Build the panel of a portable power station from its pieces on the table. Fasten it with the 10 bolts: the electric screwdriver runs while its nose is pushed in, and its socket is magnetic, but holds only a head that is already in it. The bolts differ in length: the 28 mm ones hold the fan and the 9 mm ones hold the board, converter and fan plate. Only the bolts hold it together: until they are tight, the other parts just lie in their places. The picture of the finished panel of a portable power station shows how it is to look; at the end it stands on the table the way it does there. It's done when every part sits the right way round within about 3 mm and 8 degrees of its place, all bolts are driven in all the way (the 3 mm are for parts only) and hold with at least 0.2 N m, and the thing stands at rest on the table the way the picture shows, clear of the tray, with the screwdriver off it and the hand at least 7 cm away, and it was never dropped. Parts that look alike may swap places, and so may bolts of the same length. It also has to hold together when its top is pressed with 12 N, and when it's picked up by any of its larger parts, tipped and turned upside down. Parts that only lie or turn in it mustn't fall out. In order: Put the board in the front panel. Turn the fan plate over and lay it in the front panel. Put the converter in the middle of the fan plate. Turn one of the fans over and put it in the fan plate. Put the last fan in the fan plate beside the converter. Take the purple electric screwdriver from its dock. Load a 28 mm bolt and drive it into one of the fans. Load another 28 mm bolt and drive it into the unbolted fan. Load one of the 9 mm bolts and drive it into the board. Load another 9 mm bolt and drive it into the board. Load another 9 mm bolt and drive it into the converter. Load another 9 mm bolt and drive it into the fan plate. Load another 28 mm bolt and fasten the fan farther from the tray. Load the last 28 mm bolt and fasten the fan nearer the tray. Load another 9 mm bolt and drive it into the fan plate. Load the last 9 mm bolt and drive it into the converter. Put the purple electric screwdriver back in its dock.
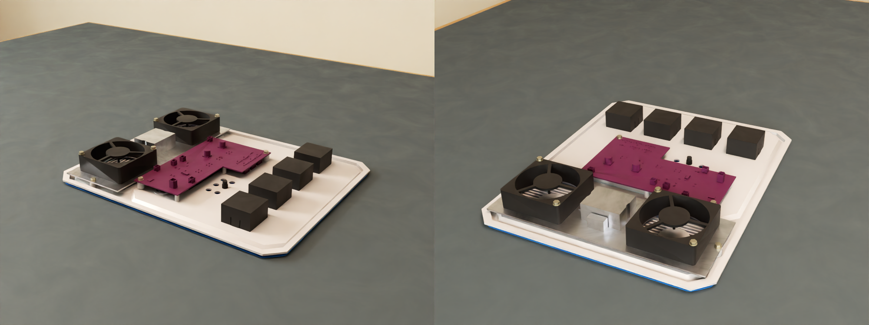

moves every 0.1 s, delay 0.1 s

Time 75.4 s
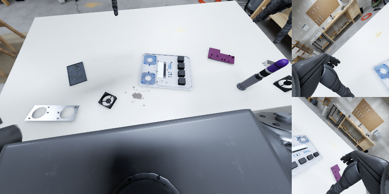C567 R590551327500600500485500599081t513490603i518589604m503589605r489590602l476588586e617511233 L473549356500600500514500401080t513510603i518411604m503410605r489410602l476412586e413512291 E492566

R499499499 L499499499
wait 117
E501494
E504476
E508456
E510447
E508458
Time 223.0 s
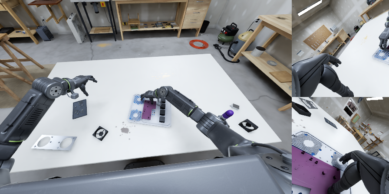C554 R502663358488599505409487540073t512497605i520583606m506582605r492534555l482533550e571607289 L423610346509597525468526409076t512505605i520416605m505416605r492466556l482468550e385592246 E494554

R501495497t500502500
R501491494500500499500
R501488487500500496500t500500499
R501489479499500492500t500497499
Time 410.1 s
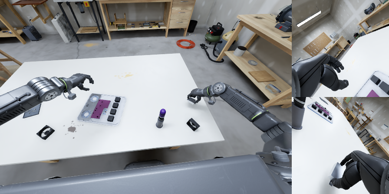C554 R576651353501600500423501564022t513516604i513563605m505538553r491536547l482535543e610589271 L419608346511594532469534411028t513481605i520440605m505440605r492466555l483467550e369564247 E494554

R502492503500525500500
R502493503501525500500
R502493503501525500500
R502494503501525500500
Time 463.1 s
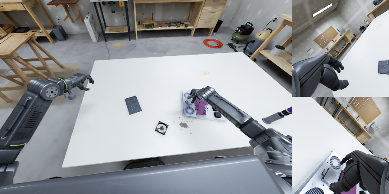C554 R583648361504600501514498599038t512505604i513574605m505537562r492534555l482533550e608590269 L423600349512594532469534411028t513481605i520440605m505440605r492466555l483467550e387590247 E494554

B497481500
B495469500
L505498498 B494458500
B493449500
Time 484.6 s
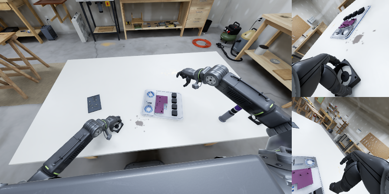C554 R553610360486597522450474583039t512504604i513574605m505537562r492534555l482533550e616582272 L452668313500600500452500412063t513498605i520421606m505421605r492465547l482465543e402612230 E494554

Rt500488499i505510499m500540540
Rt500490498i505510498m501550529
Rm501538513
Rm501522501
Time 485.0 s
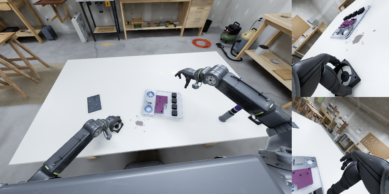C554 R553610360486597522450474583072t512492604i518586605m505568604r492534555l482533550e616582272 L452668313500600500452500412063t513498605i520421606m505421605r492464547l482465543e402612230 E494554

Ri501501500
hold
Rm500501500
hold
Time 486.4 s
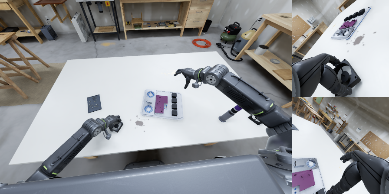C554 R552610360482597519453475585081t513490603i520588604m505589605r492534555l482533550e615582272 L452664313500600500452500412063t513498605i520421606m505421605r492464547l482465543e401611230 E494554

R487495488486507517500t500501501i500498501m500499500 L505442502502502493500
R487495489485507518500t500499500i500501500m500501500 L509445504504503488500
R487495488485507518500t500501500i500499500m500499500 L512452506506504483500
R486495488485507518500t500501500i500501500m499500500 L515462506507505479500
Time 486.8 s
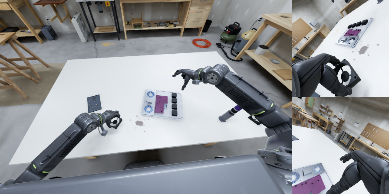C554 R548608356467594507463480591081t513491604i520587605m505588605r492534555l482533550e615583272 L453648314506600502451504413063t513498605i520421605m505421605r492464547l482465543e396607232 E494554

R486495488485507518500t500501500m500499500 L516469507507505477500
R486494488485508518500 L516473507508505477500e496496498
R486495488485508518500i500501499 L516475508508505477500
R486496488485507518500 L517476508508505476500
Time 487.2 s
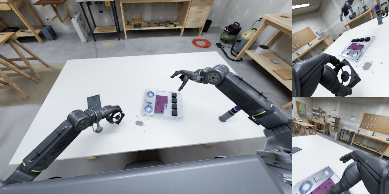C554 R543607352449586496473489596081t513491604i520587605m505588605r492534555l482533550e615584272 L459637317527596508450521416063t513498605i520421605m505421605r492464547l482465543e394605232 E494554

R486495488485507518500 L517476509508505476500
R486496488485507518500 L517476508508505476500
R486496487485507518500 L517477508508505477500
R486496487485507519500e500505494 L517477508508505477500
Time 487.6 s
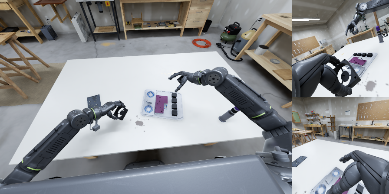C554 R538605349433573488482500598081t513491604i519584606m505587605r492534555l482533550e614586270 L465630320551585513452540422063t513498605i520421605m505422605r492464547l482465543e393604232 E494554

R486496487485507519500t500501500m500499500 L517477509508505477500
R486496487485507518500 L517476509508505477500
R486497487485507518500t500501501i500503499 L517476509508505476500
R486497487485507518500 L517476508508505476500
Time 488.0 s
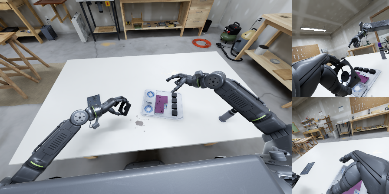C554 R533604345419556483488513598080t513492604i519584606m505587605r492534555l482533550e614588268 L471622323570570516460557428063t513498605i520421605m505422605r492464547l482465543e397608234 E494554

R485497486485508518500i500502499 L517476508508505476500
R485496486485508518500 L518476508508504476500
R485496486485507518500m500499500 L518477508508505477500
R485497487485507518500 L518477509508505477500
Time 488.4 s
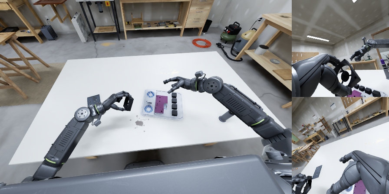C554 R529602341409537482492527596080t513493604i519583606m505587605r492534555l482533550e614590265 L477614325586549516472571435063t513498605i520421605m505422605r492464547l482465543e409616235 E494554

R485497487485507518500t500501500 L518477509508505477500
R482496487486507518500i501503499 L518478509508505477500i500504501
R478496486486507518500 L518478508508504478500
R472497486488506515500 L516481507507504480500
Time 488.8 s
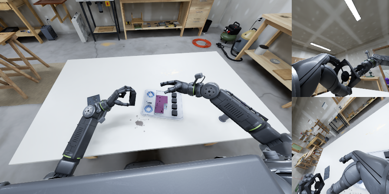C554 R524601338402516485493541591078t513494604i519582606m505586605r492534555l482533550e613593262 L483607328596525514487581443063t513498605i520421605m505422605r492464547l482465543e422622238 E494554

R468498488491504511500 L514483506506503483500
R468498491495503507500 L511487504505503486500
R473498494 L508490503503502490500
R481498496 L505493502502501493500
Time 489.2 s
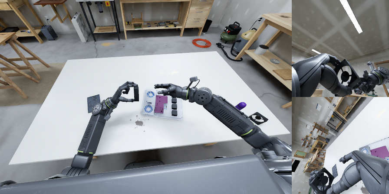C554 R515600334401501490492549587078t513494604i520582607m505586605r492534555l482533550e608599261 L487601331599505511502586449063t513498605i520421606m505422605r492464547l482465543e433625243 E494554

hold
hold
hold
hold
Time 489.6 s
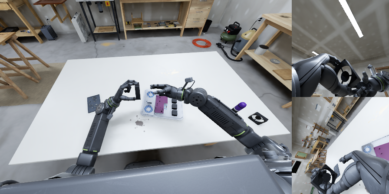C554 R510599334400500490492550586078t513494604i520582607m505586605r492534555l482533550e606601262 L489599331599499511506586450063t513498605i520421606m505422605r492464547l482465543e437625244 E494554

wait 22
Lt501489500
hold
R496500498
R487499498
R476498496499500500500 Lt500490500
R466497495
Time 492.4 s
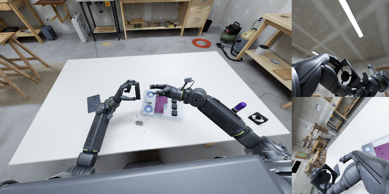C554 R509599333400500490492550586078t513494604i520582607m505586605r492534555l482533550e605602263 L489599331599499511506586450063t513497605i520421606m505422605r492464547l482465543e437625244 E494554

R463497495499500499500
R466498495
R473498496
R481499496
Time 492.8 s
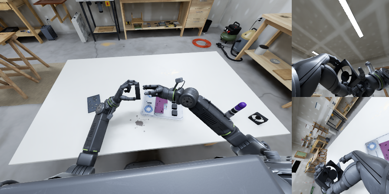C554 R499599332400500490492551586078t513494604i520582607m505586605r492534555l482533550e597608266 L489599331599499511506586450063t513498604i520421606m505422605r492464547l482465543e437625244 E494554

R487499497
R490499497
R493499498
R495499498
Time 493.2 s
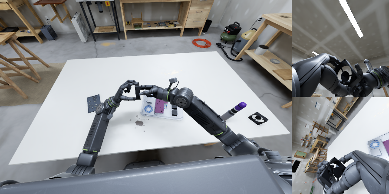C554 R494599332400501490492551586078t513494604i520582607m505586605r492534555l482533550e592611267 L489599331599499511506586450063t513498604i520421606m505422605r492464547l482465543e437625244 E494554

Ri500504499
Ri500504498
hold
Ri500502499
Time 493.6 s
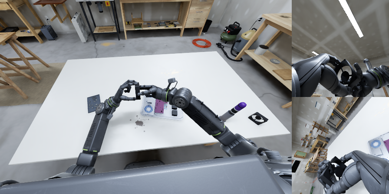C554 R493599331400501490492551586079t513494604i520584606m505586605r492534555l482533550e591611267 L489599331599499511506586450063t513498604i520421606m505422605r492464547l482465543e437625244 E494554

Ri500502499
hold
Ri500503498
Ri500504498
Ri501505498
Ri501505497
Ri501503498
Rt500506500i500499499m500495500
Ri500499499
Rm500495500
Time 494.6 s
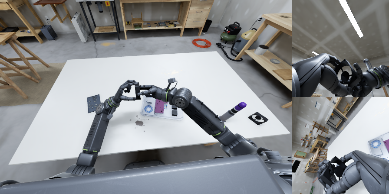C554 R493599331400501490492551586074t513496604i520582606m505583605r492534555l482533550e591611267 L489599331599499511506586450063t513498604i520421606m505422605r492464547l482465543e437625244 E494554

Rt500505500i500505498m500495500 Lt499489500
Rt500506500m500495500
Rt500506500m500495500
Rt500503500i500503499m500499500
Rt500507501i500501500m500496500r500500499l500500499
Rt500512501i500498501m500494500r500500497l500500498
Rt500511501
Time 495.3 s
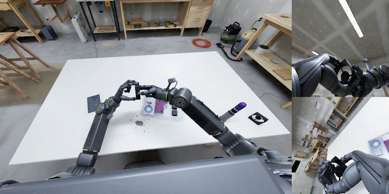C554 R493599331400501490492551586066t513502604i520583606m505579605r492534555l482533549e591611267 L489599331599499511506586450063t512498604i520421606m505422605r492464547l482465543e437625244 E494554

Rm500493500l501500498 Lt501489500
Rm500492500r500500498l501500498
Rr500500498
Rt500510500r500500498l500500498
Rr500500498l500500498
Rr500500498
Rr500500498l500501498
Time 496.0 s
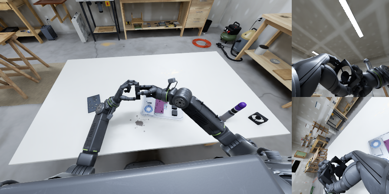C554 R493599331400501490492551586065t513503605i520582606m505579605r492534550l483533545e591611267 L489599331599499511506586450063t512498604i520421606m505422605r492464547l482465543e437625244 E494554

Rr500501498
hold
Rl500501499
Rt501510500r499501499 Lt501491500m500505499
Lt500496500i500501500m500502500
Rl499501500 Lt500501500i500499500m500499500
Rr500501499 Lt500501500
Rt500510500 Lt500502500i500498500m500498500
Lt500502500i500498500m500498500
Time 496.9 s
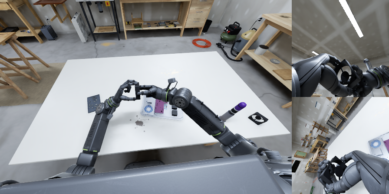C554 R493599331400501490492551586065t513503605i520582606m505579605r491536547l481535543e591611267 L489599331599499511506586450066t512499604i520420606m505420605r492464547l482465543e437625244 E494554

Lt500505500i500495500m500495500
Lt500507500r500501504l500501503
Lt500505500r500501503
Lr500501506l500502505
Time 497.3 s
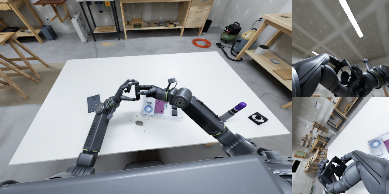C554 R493599331400501490492551586065t513504605i520582606m505579605r491536547l481535543e591611267 L489599331599499511506586450077t512506604i520415606m505416605r492465549l482465544e437625244 E494554

Lr500501504l500501503
Lr500501504l500501504
hold
Lr500500502
hold
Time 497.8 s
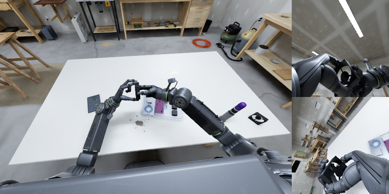C554 R493599331400501490492551586065t513504605i520582606m505579605r491536547l481535543e591611267 L489599331599499511506586450078t512506604i520415606m505415605r492466555l482467550e437625244 E494554

hold
hold
hold
Rt499510500
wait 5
Rt500510500 L498500498
L490500498
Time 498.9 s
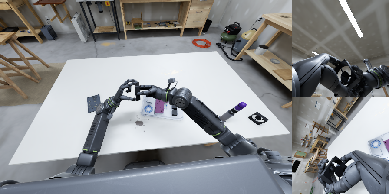C554 R493599331400501490492551586065t513504605i520582606m505579605r491536547l481535543e591611267 L489599331599499511506586450078t512506604i520415606m505415605r492466556l482467550e437625244 E494554

L480500497
R500500499 L466499496500500501500e479496496
L455499495499499502500
L447500497498497507500
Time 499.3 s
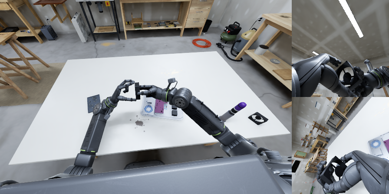C554 R493599331400501490492551586065t513504605i520582606m505579605r491536547l481535543e591611267 L484599331599499511506586450078t512506604i520415606m505415605r492466556l482467550e435625243 E494554

R501499499t501510500 L446501499496494512500
R508499500 L452501503495491516500e455486490
R516500501501499499500 L459500506494490519500
R523503503504496497500 L466500508494489521500
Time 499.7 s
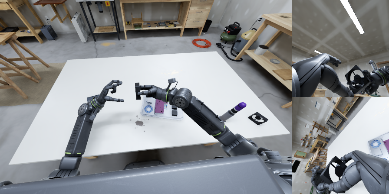C554 R494599332400501490492551586065t513504605i520582606m505579605r491536547l481535543e592611267 L468600331598510516500585447078t512506604i520415606m505415605r492466556l482467550e423622240 E494554

R526507505508492495500 L470499509494489522500
R520510506512489493500t500509500 L472500509494488522500
R513513507514487492500 L473500509493488522500
R507514506516485491500 L473500508493489521500
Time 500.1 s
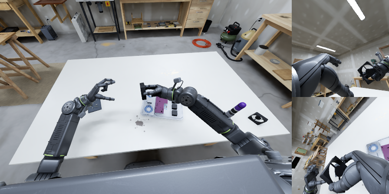C554 R501601333401506484488546588065t513504605i520582606m505579605r491536547l481535543e599605268 L458601334591533525488580441078t512506604i520415606m505415605r492466556l482467550e409616238 E494554

R503514506517485491500 L473500508493489522500
R502514506517484490500t499510500 L473500509494489522500
R501515505517484490500 L474501509494489522500
R502515505517484490500 L474500509494488522500
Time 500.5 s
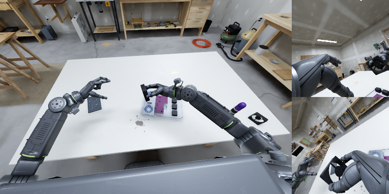C554 R502606335406519471478532592065t513504605i520582606m505579605r491536547l481535543e601602272 L449602337578554532478571433078t512506604i520415606m505415605r492466556l482467550e396607237 E494554

R501515505517484490500 L474500509493488522500e460450506
R502514505517484490500 L475500509493488522500
R501514505517484490500 L475501509494489522500
R501514505517485490500t500509500 L474501510494489521500
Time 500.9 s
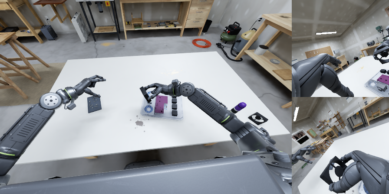C554 R503611336415534460465518592065t513504605i520582606m505579605r491536547l481535543e598601276 L441603341559573535471559425078t512506604i520415606m505415605r492466556l482467550e384593238 E494554

R501515505517485490500 L474502510494489521500
R501515504517485490500 L474502510494489521500
R501515504517484490500 L475501509494489521500
R501514504517484490500 L478500509495489519500
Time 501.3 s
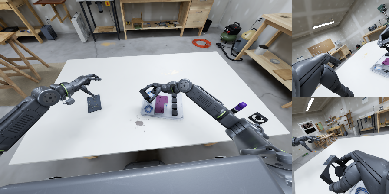C554 R503616338426550455451507587065t513504605i520582606m505579605r491536547l481535543e596601280 L433605344537586535468547418079t512506604i520415606m505415605r492466556l482467550e380584241 E494554

R500515504517484490500 L482500507495491516500
R500515504517484490500 L486500505496493513500
R500515503517485490500 L490500503497495509500
R501515503517485490500t501510500 L494499502499497506500
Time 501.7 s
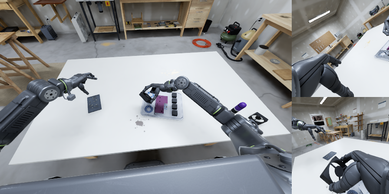C554 R504622339440566454437498578065t513504605i520582606m505579605r491536547l481535543e592601284 L426605346517593533469537413079t512506604i520415606m505415605r492466556l482467550e380583244 E494554

R501515503517485490500
R501514503517484490500i500498501
R501515502517484490500
R501515503517484490500t500509500
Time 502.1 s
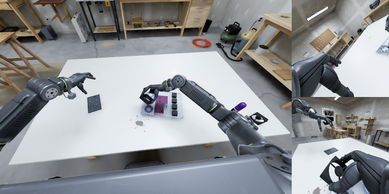C554 R504627340455579458425492566065t513504605i520583606m505579605r491536547l481535543e590600287 L424605347512594532469534411079t512506604i520415606m505415605r492466556l482467550e380583245 E494554

R500515502517484490500
R500515503517485490500i500499500
R500515503517485490500t500510500
R501516503517485490500
